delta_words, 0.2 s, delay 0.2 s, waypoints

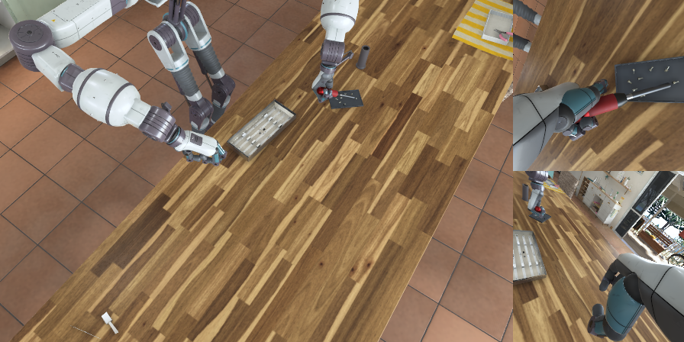R -169 1185 745, 0 100 0, 100 0 -8, 17, tips 25 32 133, 26 85 135, 9 55 93. L 312 1396 1157, 29 67 -68, 58 -69 -44, 0, tips 84 -118 98, 32 -40 84, 7 -40 73. Base. Camera 1469, 0 86 51, 100 0 0

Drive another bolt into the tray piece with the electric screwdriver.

R right 0t500500500i500500500m500499500 L right 2 down 1 away 1 tipaway 1 ccw 1t499501501i500498495m500493496 B500500500
